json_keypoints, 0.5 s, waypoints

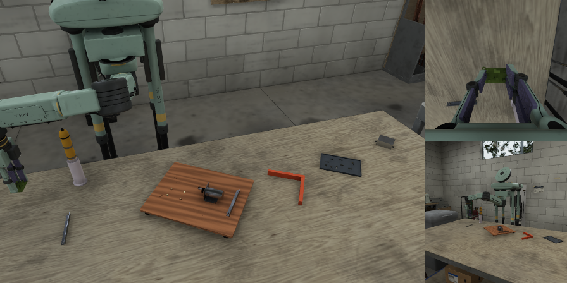R 501 -378 96, 0 0 -100, -99 14 -1, 39. Base. Camera 1391 34 779, -78 22 -58, 28 96 -1
{"arm": {"points": [500.7, -377.1, 215.8, 530.4, -381.8, 96.0, 472.1, -373.5, 95.7]}, "base": [0.0, 0.0, 0.000]}

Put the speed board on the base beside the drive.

{"arm": {"points": [554.0, -181.1, 216.0, 580.8, -172.5, 96.1, 527.2, -189.3, 96.0]}}
